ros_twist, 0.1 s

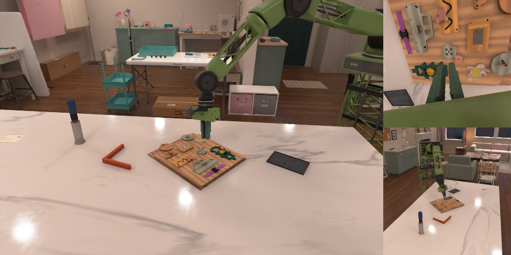R 1098 -154 68, 12 21 -97, 33 -93 -16, 10. Base. Camera 1653 575 593, -49 -74 -45, -83 55 0

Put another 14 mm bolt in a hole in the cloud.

twist: {linear: {x: -0.135, y: 0.179, z: 0.000}, angular: {x: 0.05, y: 0.66, z: 0.14}}
gripper: {position: 0.010}
cmd_vel: {linear: {x: 0.000, y: 0.000}, angular: {z: 0.00}}
